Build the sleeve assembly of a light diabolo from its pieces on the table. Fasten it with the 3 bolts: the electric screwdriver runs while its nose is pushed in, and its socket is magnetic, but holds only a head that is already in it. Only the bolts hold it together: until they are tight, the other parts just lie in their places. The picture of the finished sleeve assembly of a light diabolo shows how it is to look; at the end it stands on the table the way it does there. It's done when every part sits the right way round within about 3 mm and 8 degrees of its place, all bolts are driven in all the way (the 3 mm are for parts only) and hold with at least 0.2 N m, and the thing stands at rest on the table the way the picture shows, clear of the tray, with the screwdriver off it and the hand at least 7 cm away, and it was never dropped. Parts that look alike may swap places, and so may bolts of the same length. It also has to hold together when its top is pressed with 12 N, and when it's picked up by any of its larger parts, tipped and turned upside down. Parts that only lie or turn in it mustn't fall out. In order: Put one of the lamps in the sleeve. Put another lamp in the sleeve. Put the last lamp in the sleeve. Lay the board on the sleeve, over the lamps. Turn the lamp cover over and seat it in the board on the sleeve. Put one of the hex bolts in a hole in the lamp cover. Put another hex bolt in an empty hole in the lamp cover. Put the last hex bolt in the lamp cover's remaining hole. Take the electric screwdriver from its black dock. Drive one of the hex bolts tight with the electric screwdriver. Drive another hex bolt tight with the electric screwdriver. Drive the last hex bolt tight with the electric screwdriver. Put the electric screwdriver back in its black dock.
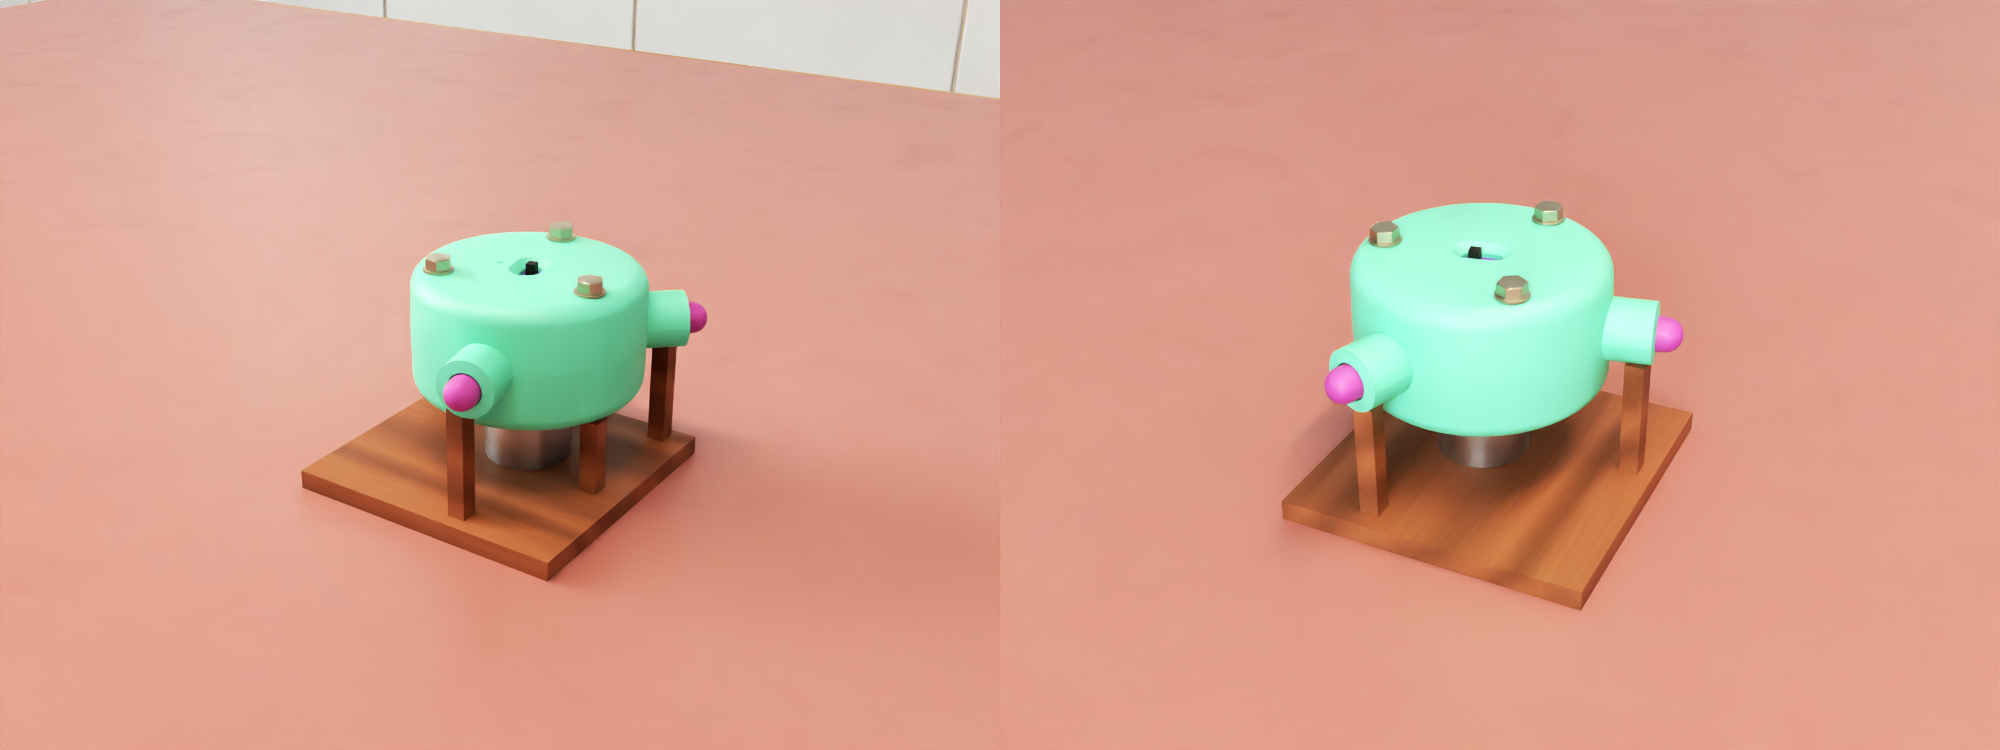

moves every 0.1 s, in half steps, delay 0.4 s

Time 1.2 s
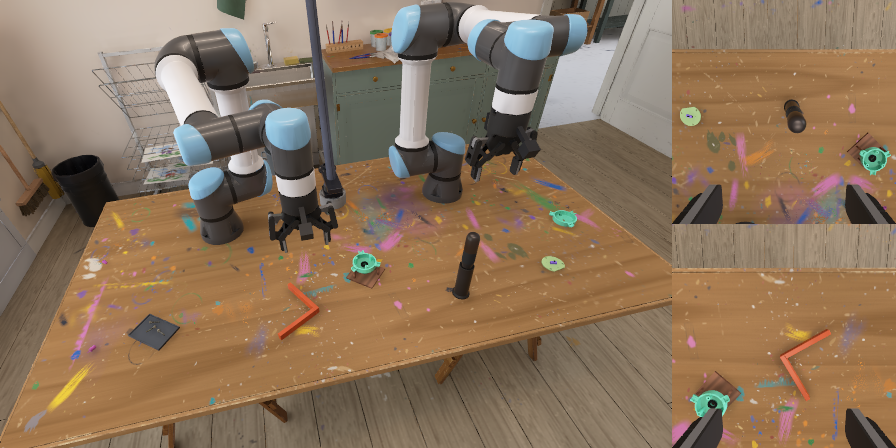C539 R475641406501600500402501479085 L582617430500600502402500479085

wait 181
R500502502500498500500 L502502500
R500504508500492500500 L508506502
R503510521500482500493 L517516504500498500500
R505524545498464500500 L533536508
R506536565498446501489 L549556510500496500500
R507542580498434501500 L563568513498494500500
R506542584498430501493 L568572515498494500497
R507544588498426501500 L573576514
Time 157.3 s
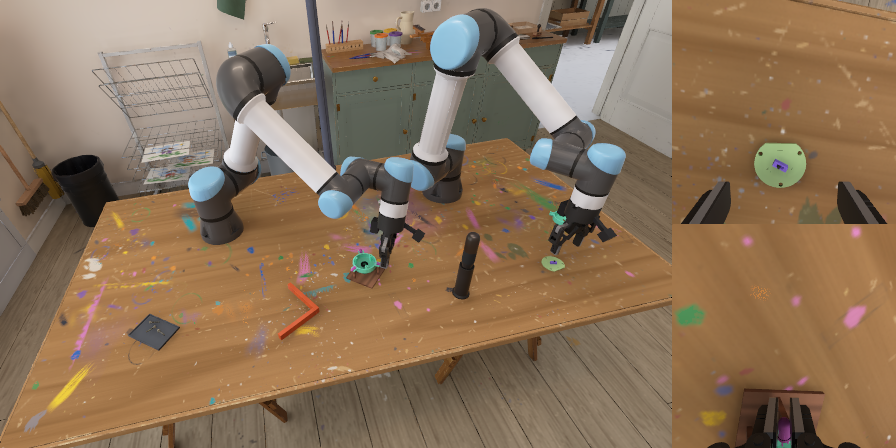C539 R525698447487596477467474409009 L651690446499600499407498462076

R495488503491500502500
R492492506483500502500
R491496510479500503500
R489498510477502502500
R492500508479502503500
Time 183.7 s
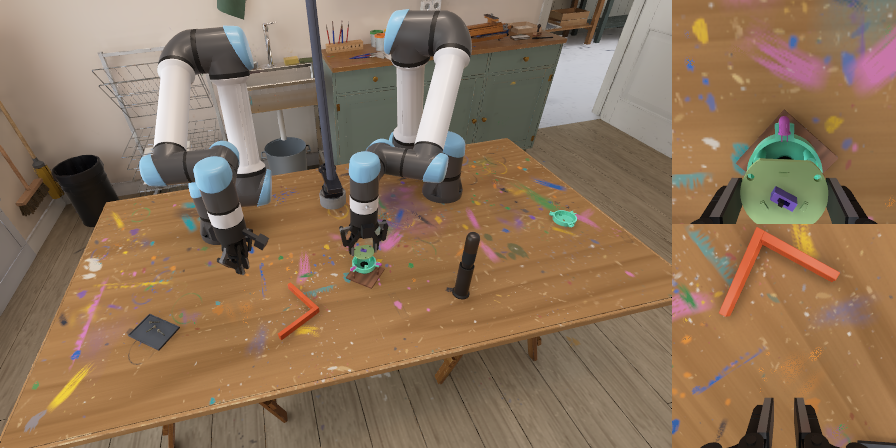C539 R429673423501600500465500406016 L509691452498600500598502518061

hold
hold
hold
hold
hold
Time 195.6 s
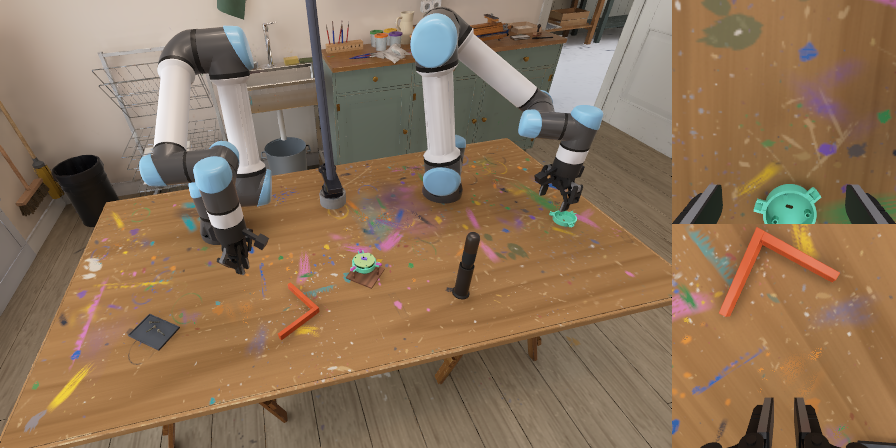C539 R429673423501600500465500406016 L664686495498600501469499595085

hold
L502500499
hold
hold
hold
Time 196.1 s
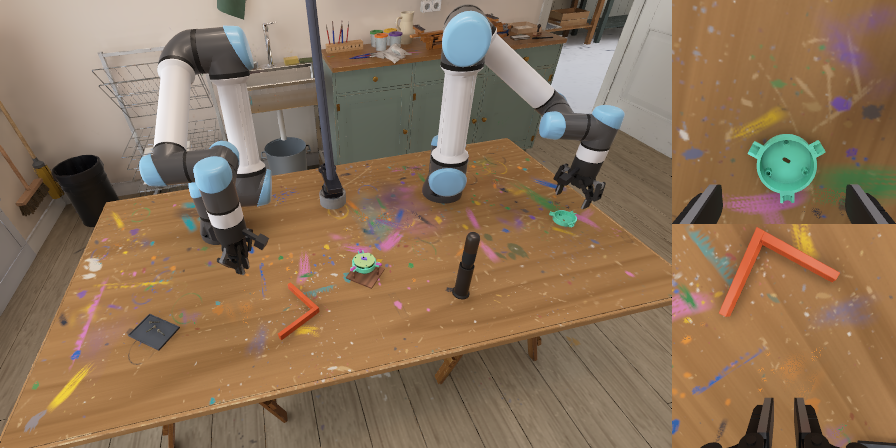C539 R429673423501600500465500406016 L680689500498600501453498588085

L500500500
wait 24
L502504500
L503514503
L505530505
L508546510498500500500
L512556511
L512560511
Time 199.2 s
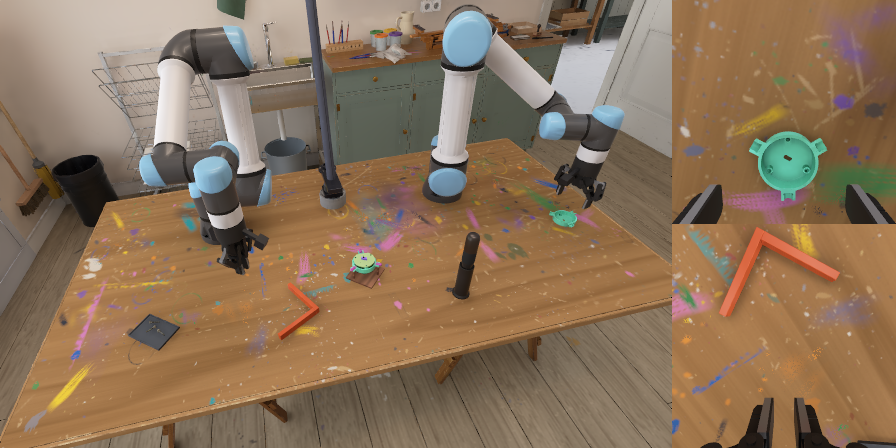C539 R429673423501600500465500406016 L681689499499600501453499588085

L510552511
L506540508
L503524503
L500516500
L500508500
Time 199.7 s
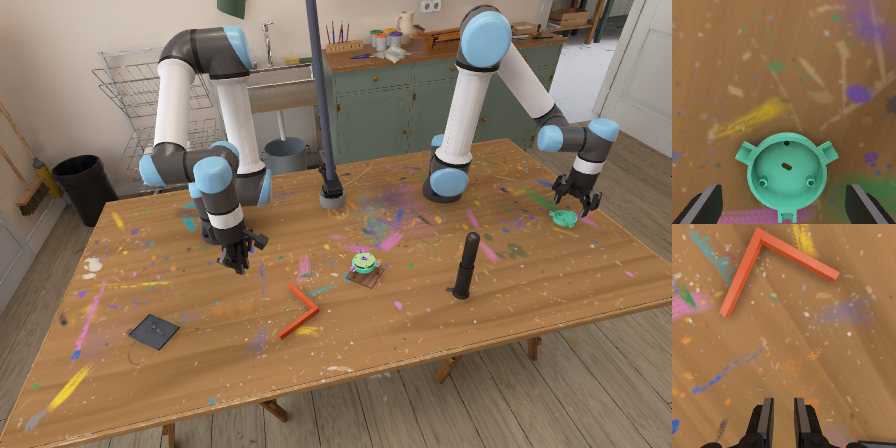C539 R429673423501600500465500406016 L683701502499600500453499588085

hold
hold
hold
hold
L500502500500500500477
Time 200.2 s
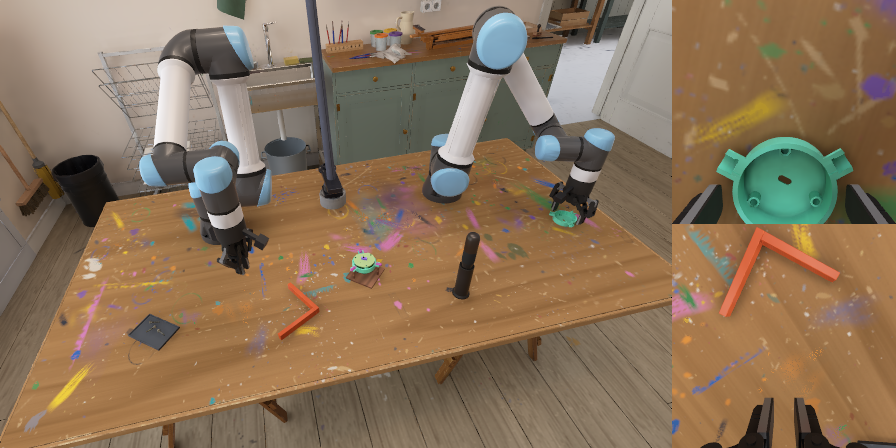C539 R429673423501600500465500406016 L684708503499600500453499588085

hold
hold
hold
hold
L500500500
L500500500500500500490
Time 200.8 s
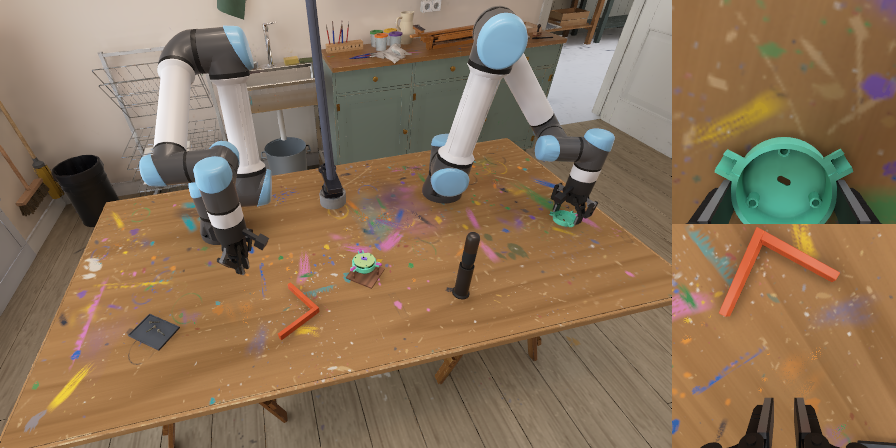C539 R429673423501600500465500406016 L684708503499600500453499588070

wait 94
R506498501499496498500 L500496500
R513496505495490497508 L500490500
R534492513489476493500 L500474500
R554490522483460487515 L498458500500496500500
R571486528475448486500 L494438492505488503500
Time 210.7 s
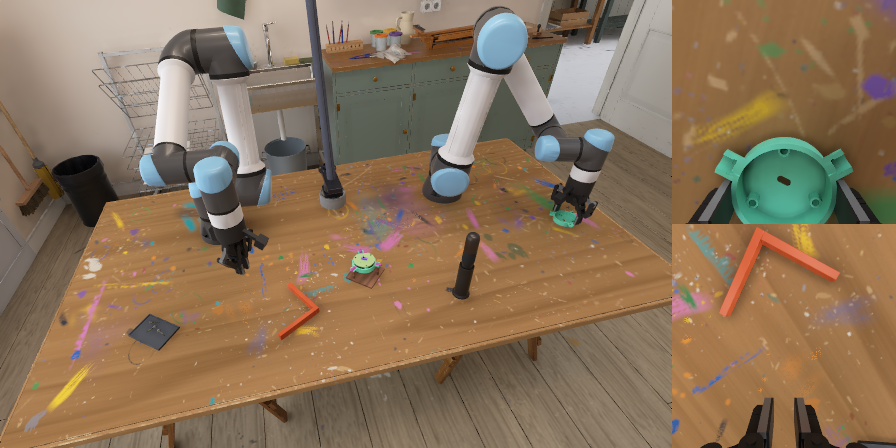C539 R429673423501600500465500406016 L684708503499600500453499588070

R579484532470440486511 L486426482510480509500
R581480532466438487500 L480414472516470512500
R584478533464438489510 L474406465519462515500
R586478534461440492500 L471402460523458514500
R584480533458442496511 L471406460525456514500
